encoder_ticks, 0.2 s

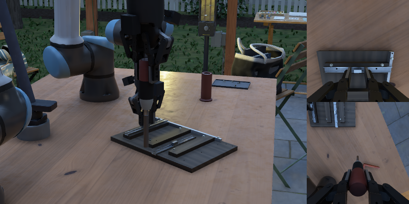R joints -3 -17 110 94 89 -63, 434 -300 1069, 1 2 -100, 87 -50 0, 31. L joints 32 6 132 137 90 2, 333 90 817, 0 1 -100, 50 87 0, 31. Camera 687 -1263 1324, -23 92 -31, 97 24 0
2015,1850,3304,3114,3060,1330,31,2414,2111,3548,3609,3072,2075,31

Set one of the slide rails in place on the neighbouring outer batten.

2015,1850,3303,3111,3060,1330,10,2414,2087,3534,3572,3072,2074,31
